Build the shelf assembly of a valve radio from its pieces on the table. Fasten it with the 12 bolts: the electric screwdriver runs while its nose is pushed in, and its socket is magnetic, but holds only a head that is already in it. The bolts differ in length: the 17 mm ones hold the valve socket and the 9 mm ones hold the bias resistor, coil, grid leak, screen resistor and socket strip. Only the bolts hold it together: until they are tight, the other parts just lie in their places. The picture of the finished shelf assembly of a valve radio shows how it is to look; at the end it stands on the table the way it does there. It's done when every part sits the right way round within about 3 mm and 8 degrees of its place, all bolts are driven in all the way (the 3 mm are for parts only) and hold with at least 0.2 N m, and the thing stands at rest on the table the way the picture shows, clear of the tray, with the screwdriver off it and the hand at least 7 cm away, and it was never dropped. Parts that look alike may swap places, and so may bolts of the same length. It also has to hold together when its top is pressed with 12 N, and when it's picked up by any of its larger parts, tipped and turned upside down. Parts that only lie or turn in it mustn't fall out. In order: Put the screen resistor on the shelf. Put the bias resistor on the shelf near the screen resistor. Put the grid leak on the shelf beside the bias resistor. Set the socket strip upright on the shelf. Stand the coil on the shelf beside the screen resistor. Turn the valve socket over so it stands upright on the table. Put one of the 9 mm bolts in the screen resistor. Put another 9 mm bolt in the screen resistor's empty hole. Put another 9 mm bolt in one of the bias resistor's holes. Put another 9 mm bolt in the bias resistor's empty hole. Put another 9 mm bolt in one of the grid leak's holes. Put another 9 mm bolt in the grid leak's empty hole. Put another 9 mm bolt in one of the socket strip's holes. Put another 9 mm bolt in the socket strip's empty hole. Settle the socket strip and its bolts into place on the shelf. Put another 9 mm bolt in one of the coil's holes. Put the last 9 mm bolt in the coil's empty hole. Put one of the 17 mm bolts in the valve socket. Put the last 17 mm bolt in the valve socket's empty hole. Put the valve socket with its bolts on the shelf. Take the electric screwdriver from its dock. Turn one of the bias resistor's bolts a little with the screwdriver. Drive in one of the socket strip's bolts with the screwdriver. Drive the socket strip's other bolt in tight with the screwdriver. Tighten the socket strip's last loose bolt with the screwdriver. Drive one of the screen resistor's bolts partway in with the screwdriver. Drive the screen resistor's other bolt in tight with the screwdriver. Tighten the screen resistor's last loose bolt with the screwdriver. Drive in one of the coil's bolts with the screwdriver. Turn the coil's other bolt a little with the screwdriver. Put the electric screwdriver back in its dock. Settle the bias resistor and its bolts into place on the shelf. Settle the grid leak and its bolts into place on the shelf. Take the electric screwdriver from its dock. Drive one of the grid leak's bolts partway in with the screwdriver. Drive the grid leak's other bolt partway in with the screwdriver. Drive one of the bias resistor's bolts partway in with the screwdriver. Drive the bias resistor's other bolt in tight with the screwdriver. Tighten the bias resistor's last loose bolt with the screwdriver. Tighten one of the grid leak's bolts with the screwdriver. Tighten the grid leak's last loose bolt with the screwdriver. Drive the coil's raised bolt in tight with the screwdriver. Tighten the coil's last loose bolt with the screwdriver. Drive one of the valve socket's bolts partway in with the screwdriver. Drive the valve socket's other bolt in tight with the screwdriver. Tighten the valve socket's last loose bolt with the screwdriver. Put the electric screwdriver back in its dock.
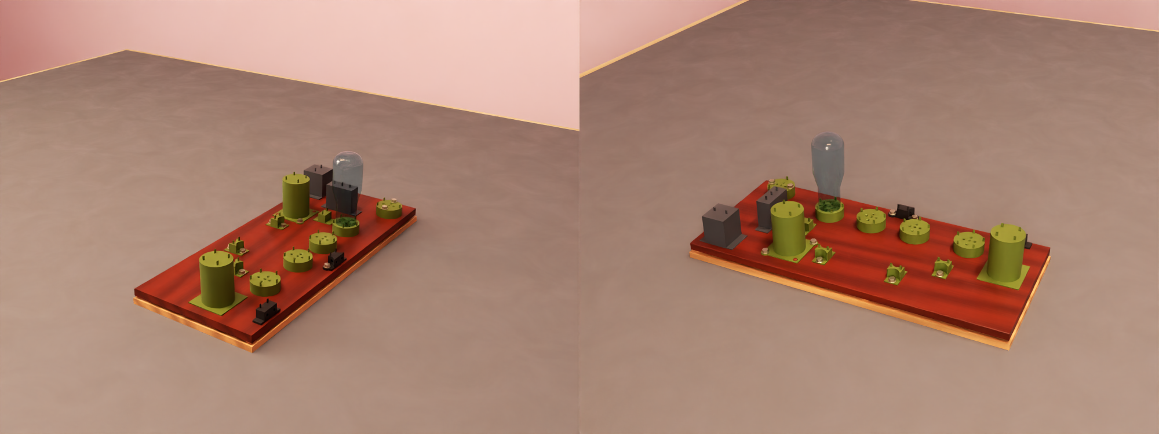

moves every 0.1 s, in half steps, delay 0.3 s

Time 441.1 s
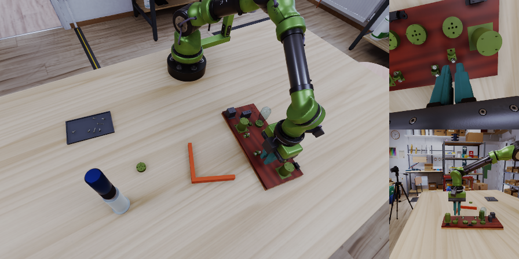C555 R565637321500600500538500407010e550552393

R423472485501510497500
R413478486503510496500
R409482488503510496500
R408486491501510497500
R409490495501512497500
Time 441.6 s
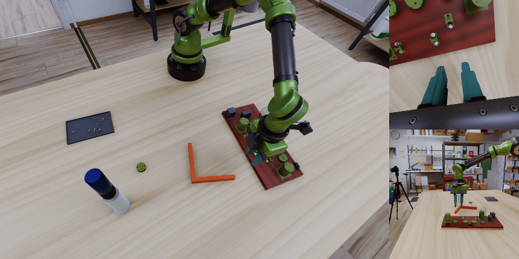C555 R550630318502600501531500405026e544546391

R410494499500512496500
R410494499500510496500
R410494501503510496500
R410496506503512496500
R411496508501512497500
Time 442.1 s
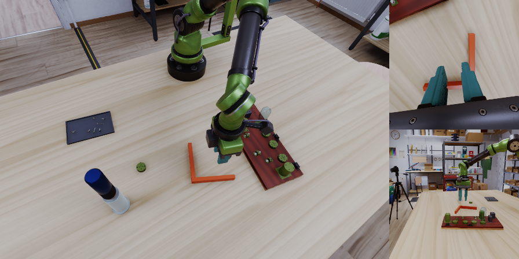C555 R525627317506600501522499402026e533541388

R410496510500512496500
R409496513500512496500
R410498519501512497500e467496490
R413500525501510497500
R414502526500512496500
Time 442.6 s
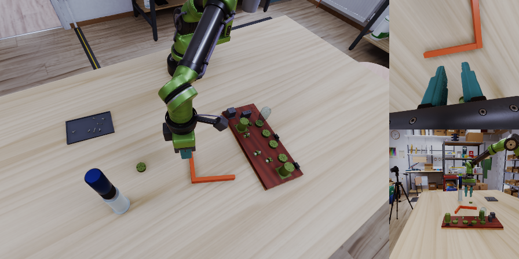C555 R501625319511599501511500401026e522538385

R412502527500512496500
R415504533502512495500
R417506536500512496500
R417508541501512497500
R419512544501512497500
